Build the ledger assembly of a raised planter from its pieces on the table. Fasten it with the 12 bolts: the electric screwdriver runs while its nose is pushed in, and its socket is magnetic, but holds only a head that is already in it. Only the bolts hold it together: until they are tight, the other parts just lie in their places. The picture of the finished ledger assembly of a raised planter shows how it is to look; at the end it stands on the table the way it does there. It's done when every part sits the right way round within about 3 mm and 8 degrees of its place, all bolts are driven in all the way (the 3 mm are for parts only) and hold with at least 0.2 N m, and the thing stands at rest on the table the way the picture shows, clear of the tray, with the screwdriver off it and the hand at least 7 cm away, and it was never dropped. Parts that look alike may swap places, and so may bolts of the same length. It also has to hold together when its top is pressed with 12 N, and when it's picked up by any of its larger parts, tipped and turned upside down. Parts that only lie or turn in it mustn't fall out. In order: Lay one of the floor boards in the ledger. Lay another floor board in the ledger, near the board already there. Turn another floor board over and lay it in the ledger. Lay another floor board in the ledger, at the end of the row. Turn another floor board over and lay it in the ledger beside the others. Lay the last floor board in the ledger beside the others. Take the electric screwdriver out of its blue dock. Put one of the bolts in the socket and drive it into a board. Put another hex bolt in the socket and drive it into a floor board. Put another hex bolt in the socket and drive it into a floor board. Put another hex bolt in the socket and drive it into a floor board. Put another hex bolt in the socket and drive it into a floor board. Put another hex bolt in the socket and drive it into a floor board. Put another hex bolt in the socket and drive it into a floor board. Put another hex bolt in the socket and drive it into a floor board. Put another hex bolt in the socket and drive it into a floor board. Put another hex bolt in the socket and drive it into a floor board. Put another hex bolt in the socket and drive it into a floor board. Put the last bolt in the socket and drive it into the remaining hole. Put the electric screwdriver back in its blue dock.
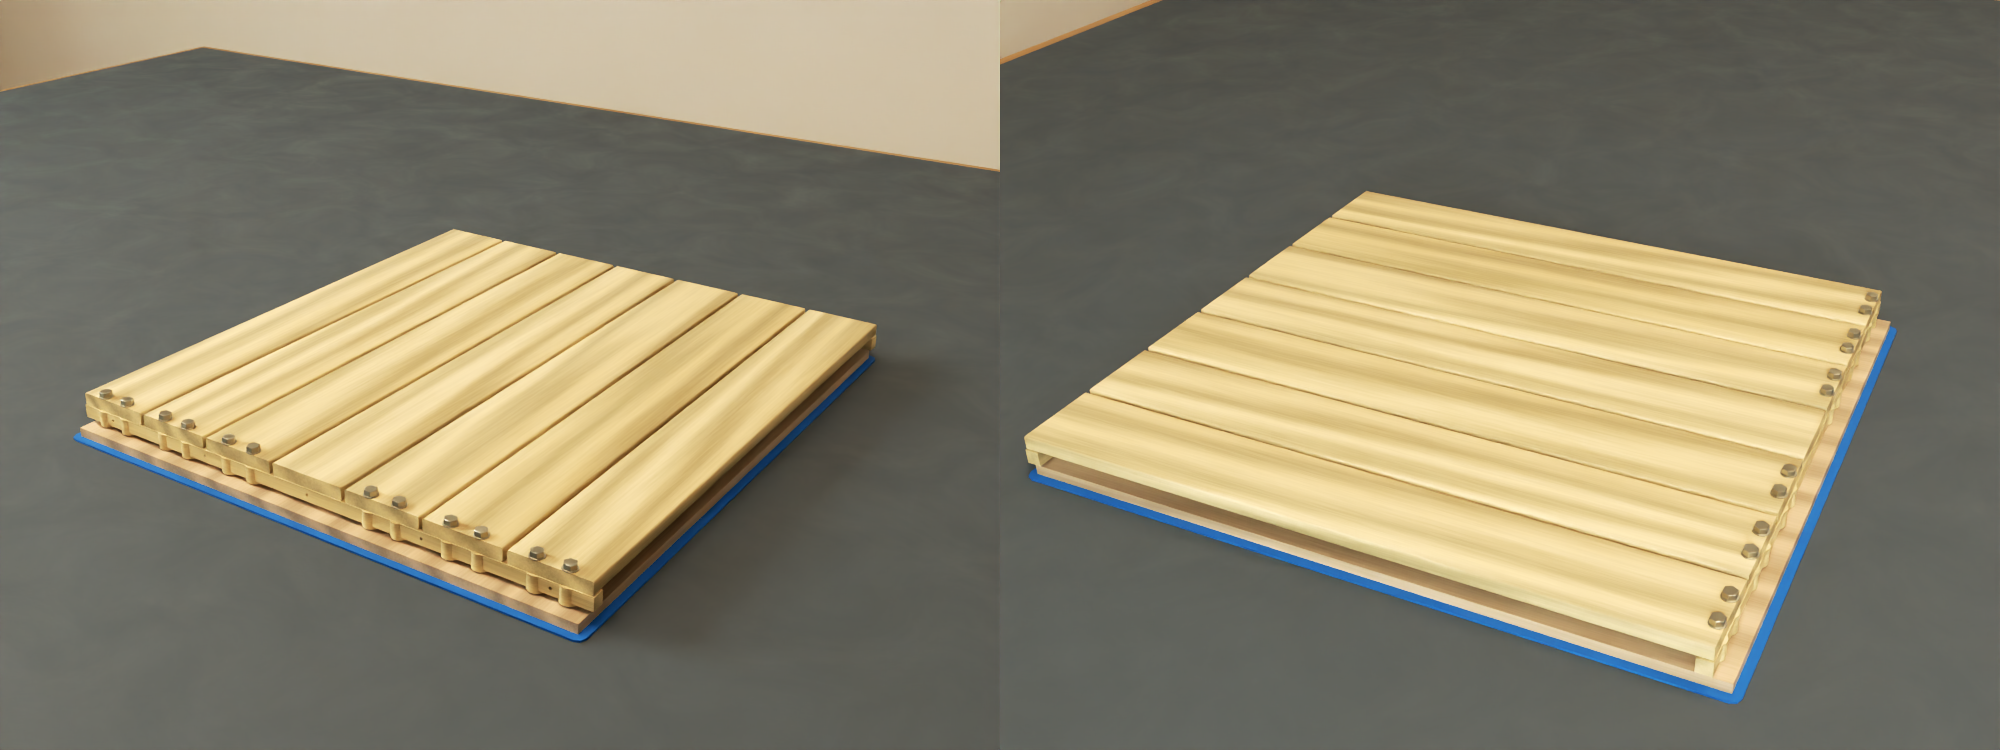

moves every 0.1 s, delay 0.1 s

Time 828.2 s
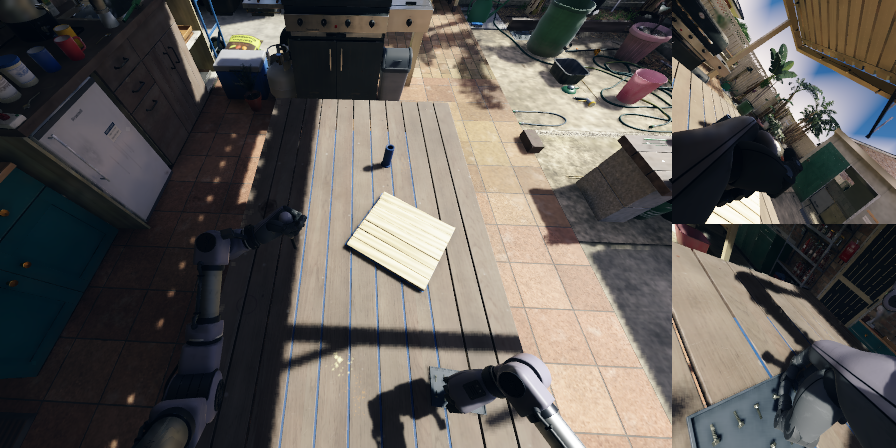C560 R577701228499600500409499460000t516541607i521552609m505544566r488542559l472539553e610622169 L479629321593490464465507407000t536440605i521465572m505466571r490470565l474469559e425646234 E500560

R490469513493509501500 L517467516493507500500
R483474518489513502500 L518464518492508499500
R481483521488514502500 L518463519492507499500
R481490522488514502500 L518463518492507500500
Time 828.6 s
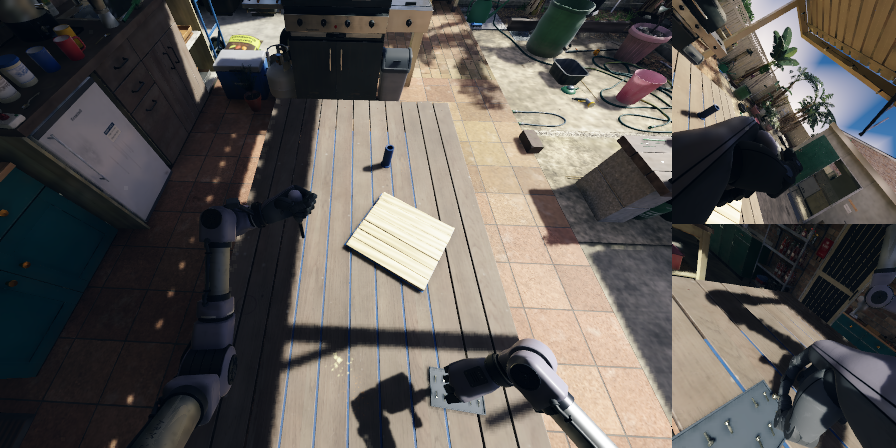C560 R572689234498599488404494474000t516542607i521552609m505544566r488542559l472539553e618616176 L486615328588484456455498411000t536440605i521465572m505466571r490470565l474469559e431642245 E500560

R482492521488514502500 L519465517492507500500
R482491522488514501500 L520465518492507499500
R483491523488514502500 L521464518492508499500
R483492522488513503500 L518467517493507500500
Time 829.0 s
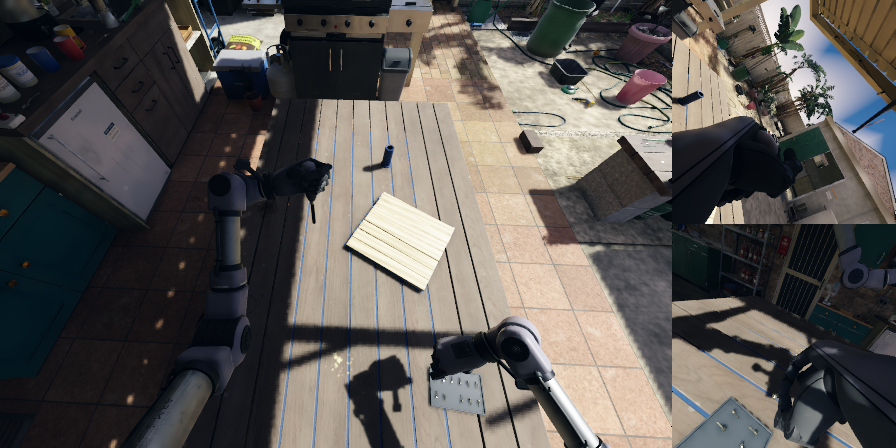C560 R564685242491595471401489496000t516542607i521552609m505544566r488542559l472539553e609629182 L495599336583476449445488417000t536440605i521465572m505466571r490470565l474469559e439633258 E500560

R483493522487513502500 L515470514494506500500
R483493521487513502500 L509479510495504500500
R482494520488513503500 L504490504
R483494520488513503500
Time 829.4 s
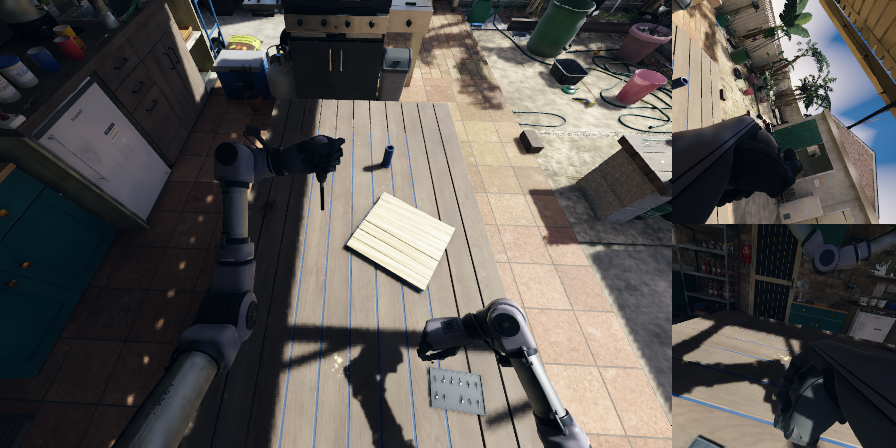C560 R556681251480587456403487518000t516542607i521552609m505544566r488542559l472539553e600638190 L500588341578471444438481424000t536440605i521465572m505466571r490470565l474469559e444622268 E500560

R483495520487513503500
R482495522487513503500
R482494522487512503500
R482494522487512503500
